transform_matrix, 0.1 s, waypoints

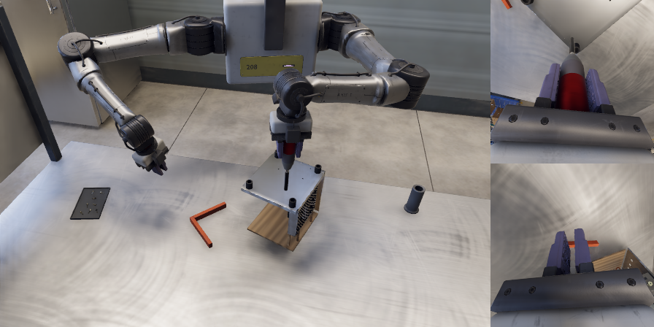R 321 -378 155, -17 20 -96, -76 60 26, 11. L 514 -3 359, 0 1 -100, 0 100 1, 34. Base. Camera 1281 -154 960, -77 4 -64, 6 100 -1
right matrix: -0.631 -0.757 -0.171 0.321 -0.774 0.600 0.203 -0.378 -0.052 0.260 -0.964 0.155; gripper: 0.011
left matrix: -1.000 -0.001 -0.004 0.514 -0.001 1.000 0.009 -0.003 0.004 0.009 -1.000 0.359; gripper: 0.034
base: 0.000 0.000 0.000

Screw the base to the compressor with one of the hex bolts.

right matrix: -0.444 -0.879 -0.176 0.308 -0.896 0.433 0.094 -0.453 -0.007 0.199 -0.980 0.132; gripper: 0.014
left matrix: -1.000 -0.001 -0.008 0.532 -0.001 1.000 -0.005 -0.076 0.008 -0.005 -1.000 0.377; gripper: 0.000
